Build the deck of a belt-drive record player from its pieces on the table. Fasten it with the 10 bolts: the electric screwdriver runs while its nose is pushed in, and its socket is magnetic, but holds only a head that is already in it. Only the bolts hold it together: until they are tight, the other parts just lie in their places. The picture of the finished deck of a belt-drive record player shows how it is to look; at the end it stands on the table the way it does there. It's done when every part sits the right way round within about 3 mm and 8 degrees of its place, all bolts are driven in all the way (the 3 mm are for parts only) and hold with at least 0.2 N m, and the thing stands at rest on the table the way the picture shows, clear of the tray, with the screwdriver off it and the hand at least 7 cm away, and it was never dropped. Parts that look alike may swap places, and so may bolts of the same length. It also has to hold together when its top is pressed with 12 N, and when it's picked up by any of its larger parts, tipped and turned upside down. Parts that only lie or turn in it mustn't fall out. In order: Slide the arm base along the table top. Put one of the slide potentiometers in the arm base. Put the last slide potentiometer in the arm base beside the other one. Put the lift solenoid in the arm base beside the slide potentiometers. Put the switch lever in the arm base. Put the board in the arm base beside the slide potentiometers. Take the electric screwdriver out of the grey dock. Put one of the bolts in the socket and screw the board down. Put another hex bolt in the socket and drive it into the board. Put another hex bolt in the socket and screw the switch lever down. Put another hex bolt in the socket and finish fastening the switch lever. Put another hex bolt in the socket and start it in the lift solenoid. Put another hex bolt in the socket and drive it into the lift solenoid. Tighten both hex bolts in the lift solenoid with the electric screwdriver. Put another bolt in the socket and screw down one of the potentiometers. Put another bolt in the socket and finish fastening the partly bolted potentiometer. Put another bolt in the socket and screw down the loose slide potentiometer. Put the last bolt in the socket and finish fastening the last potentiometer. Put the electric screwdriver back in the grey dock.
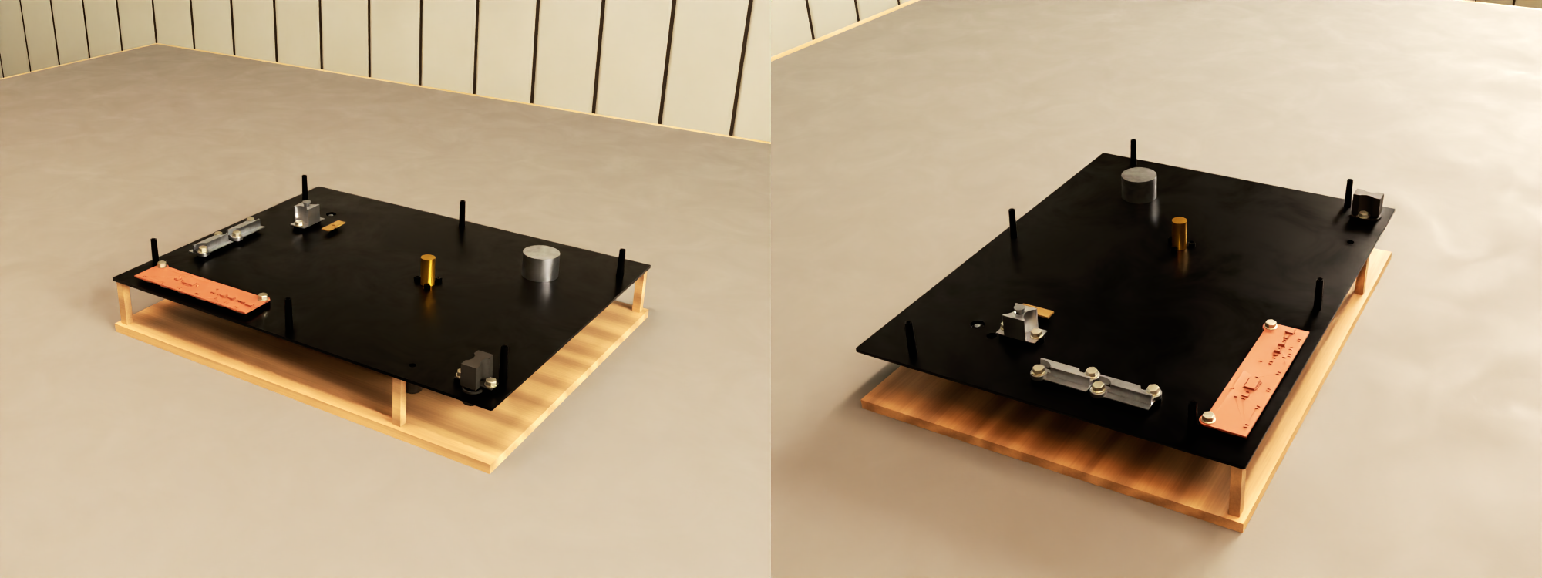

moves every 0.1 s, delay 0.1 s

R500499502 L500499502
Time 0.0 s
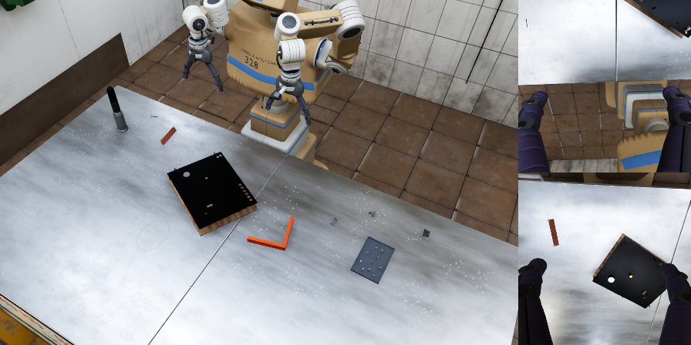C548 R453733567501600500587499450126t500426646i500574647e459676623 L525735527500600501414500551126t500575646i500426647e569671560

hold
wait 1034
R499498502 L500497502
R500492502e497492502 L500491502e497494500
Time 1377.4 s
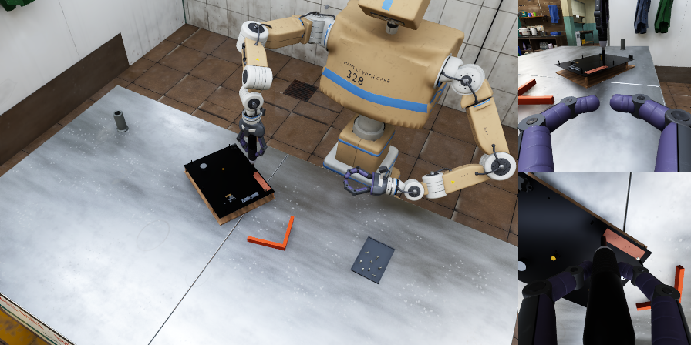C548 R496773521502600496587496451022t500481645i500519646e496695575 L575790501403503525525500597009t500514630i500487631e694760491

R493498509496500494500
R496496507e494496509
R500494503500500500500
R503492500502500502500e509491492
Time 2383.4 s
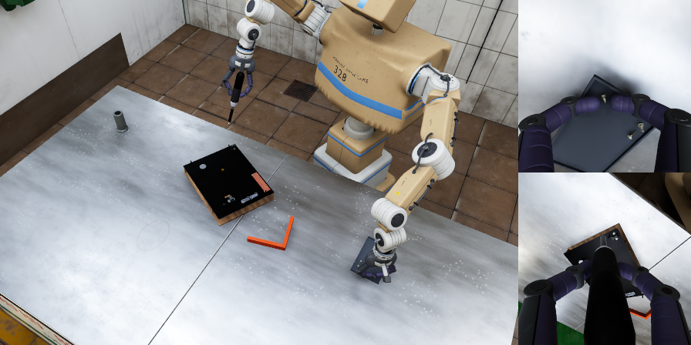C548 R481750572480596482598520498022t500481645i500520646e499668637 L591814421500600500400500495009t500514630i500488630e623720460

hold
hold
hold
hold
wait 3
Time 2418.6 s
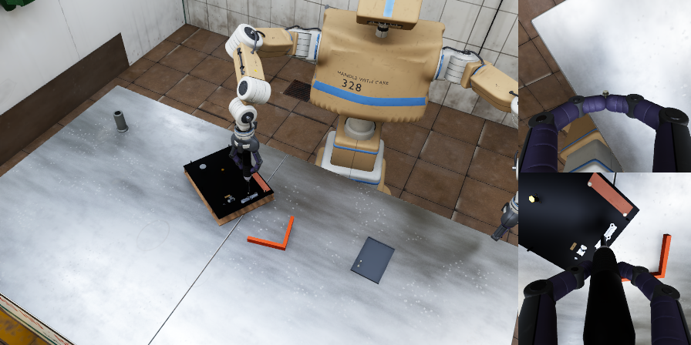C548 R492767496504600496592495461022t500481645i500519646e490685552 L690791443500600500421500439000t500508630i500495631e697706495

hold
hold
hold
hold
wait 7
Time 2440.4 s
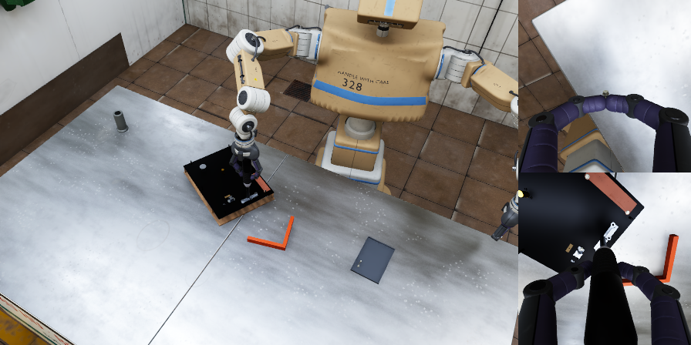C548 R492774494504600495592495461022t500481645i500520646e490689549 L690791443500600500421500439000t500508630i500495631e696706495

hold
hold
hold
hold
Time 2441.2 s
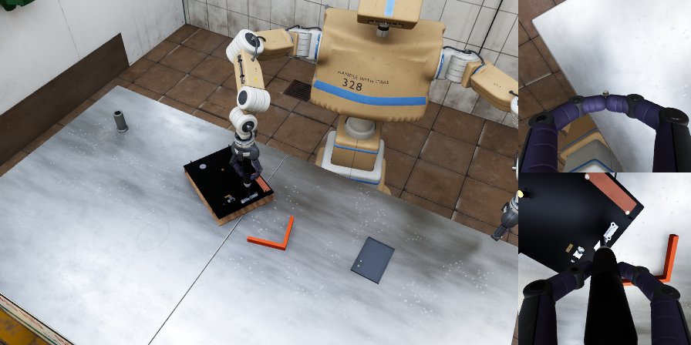C548 R492774494503600495592495461022t500481645i500519646e489693549 L690791443500600500421500439000t500508630i500495631e696706495

hold
hold
hold
hold
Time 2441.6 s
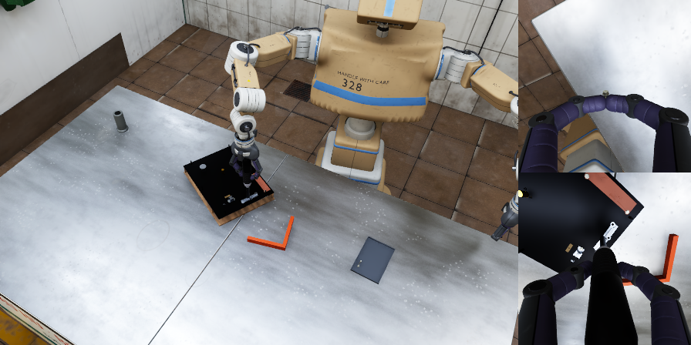C548 R492774494504600495592495461022t500481645i500519646e487698548 L690791443500600500421500439000t500508630i500495631e696706495

hold
hold
hold
hold
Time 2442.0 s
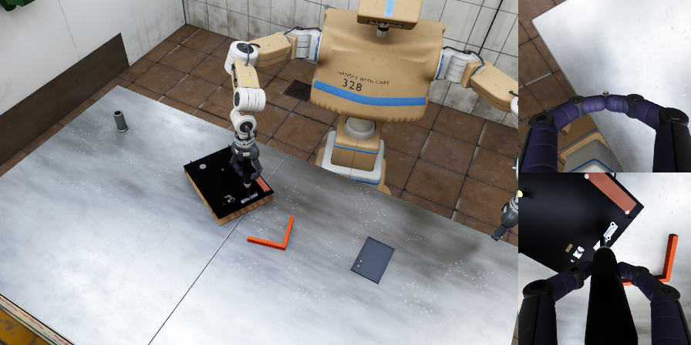C548 R492774494504600495592494461022t500481645i500519646e487698548 L690791443500600500421500439000t500508630i500495631e696706495

hold
hold
hold
hold
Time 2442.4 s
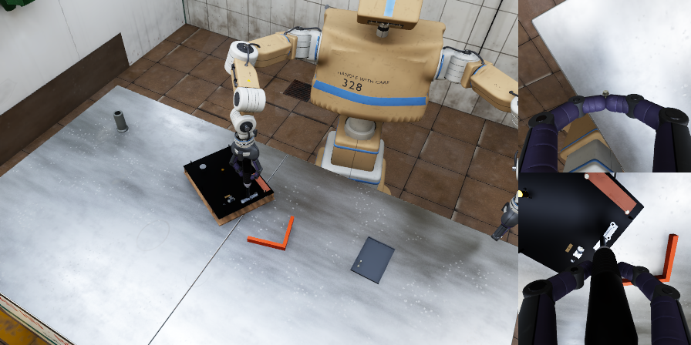C548 R492774494504600495592494461022t500481645i500519646e487698548 L690791443500600500421500439000t500508630i500495631e696706495

R499505503
R498499503e503496498
R495497503500500498500
R491497505499500494500e497497504
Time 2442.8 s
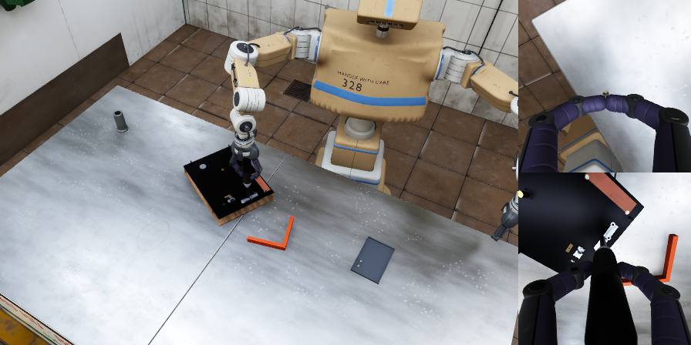C548 R491773494504600495592494461022t500481645i500520646e487696549 L690791442500600500421500439000t500508630i500495631e696706495

R491499505499500494500
R495497504
R500494502500500501500e505493497
R504492502501500504500
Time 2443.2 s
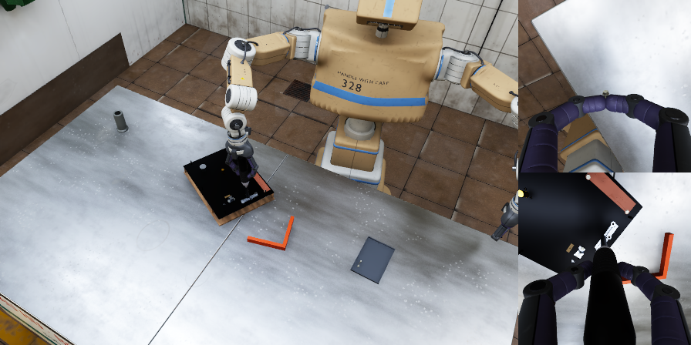C548 R489773495511599494591488461022t500481645i500520646e486695551 L689791442500600500421500439000t500508630i500495631e697706495

R507491502501500505500
R507494501501500505500e511492493
R505496501501500504500
R503498501
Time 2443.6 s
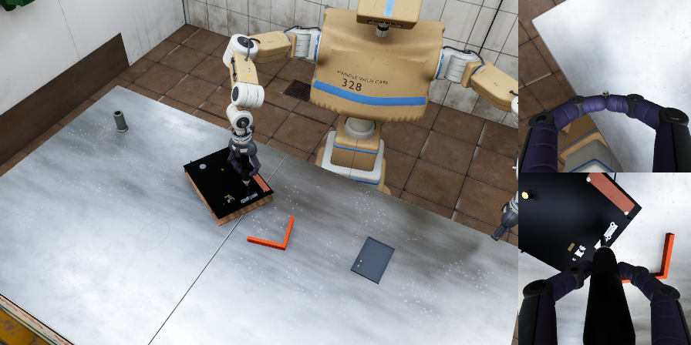C548 R491771495504600496592494461022t500481645i500519646e488691550 L690790443500600500421500439000t500508630i500495631e697706495

hold
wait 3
R500498502
hold
hold
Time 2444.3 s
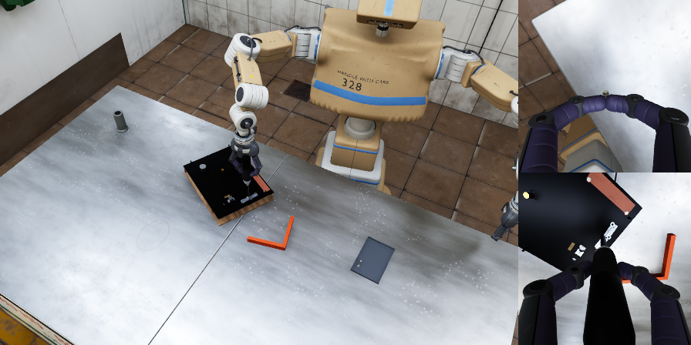C548 R491771495504600496592495461022t500481645i500519646e489691549 L690791443500600500421500439000t500508630i500495631e697706495

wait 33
R500495502
R500492502
R501490502e506493499
R501490503
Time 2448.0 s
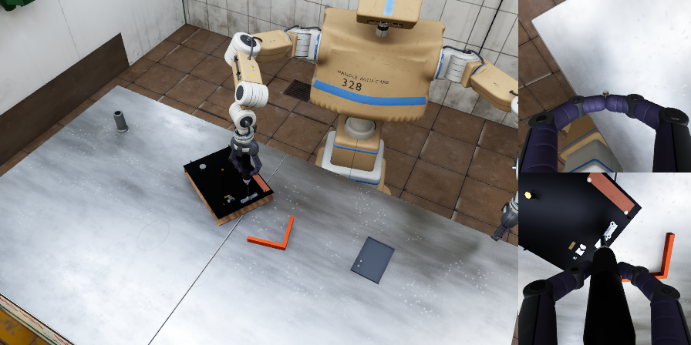C548 R491769495504600496592495461022t500481645i500519646e489690550 L689791442500600500421500439000t500508630i500495631e697706495

R501492503
hold
hold
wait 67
L499498502500499500500
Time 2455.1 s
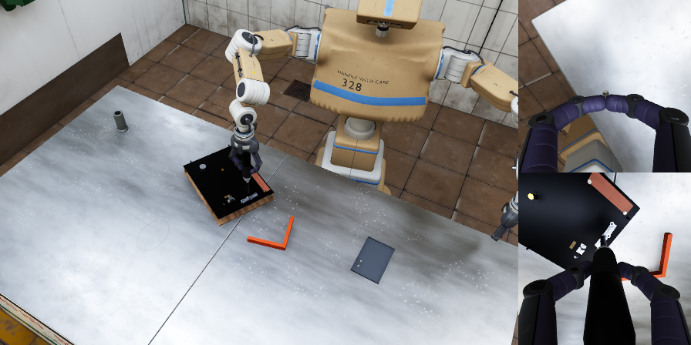C548 R491767495504600496592495461022t500481645i500519646e490689550 L690791443500600500421500439000t500508630i500495631e697706495

L496498503500492500500
L492499505500483500500
L489498506500472500500
L486497507500464500500e497499499
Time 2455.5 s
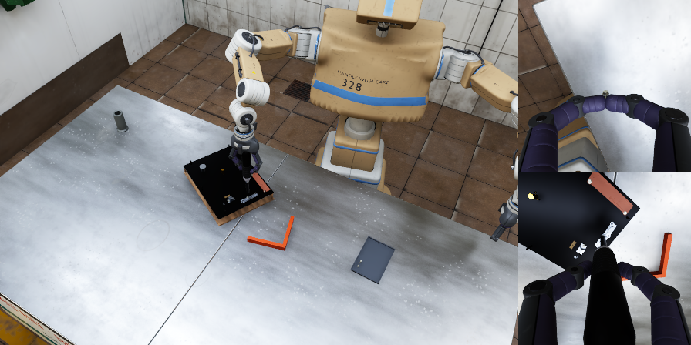C548 R491767495504600496592495461022t500481645i500519646e490689550 L687791443500600500437500422000t500508630i500495631e697707495

Re504499498 L483497508500458500500
L482496509500456500500e497496500
L482495509500456500500e496494499
L482496510500456500500e495496499
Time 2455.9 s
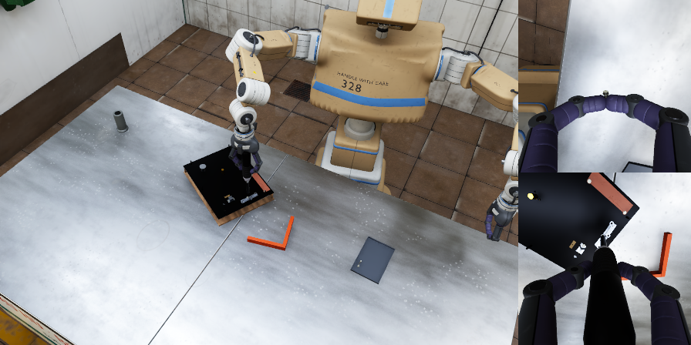C548 R491767495504600496592495461022t500481645i500519646e490689550 L680790446501600500495500400000t500508630i500495631e697705495

L481496509500455501500e494495498
L483498509500455500500
L482495508500455500500e492496497
L483497509500456501500
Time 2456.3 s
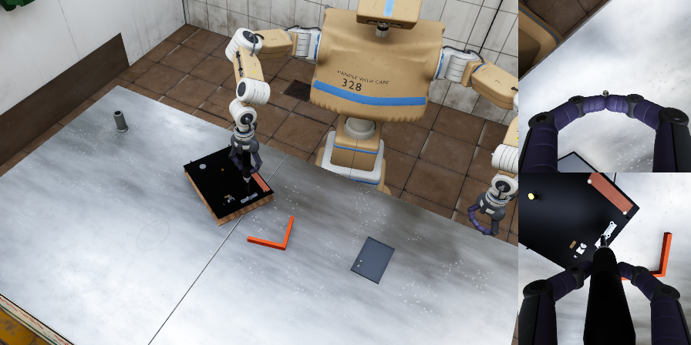C548 R491767495504600496592495461022t500481645i500519646e490688550 L672789449501600500557499418000t500508630i500495631e696703495

L483497508500456501500e492497498
L483499508500456500500e489496497
L483497508500456500500
L482497508500456501500e490498497
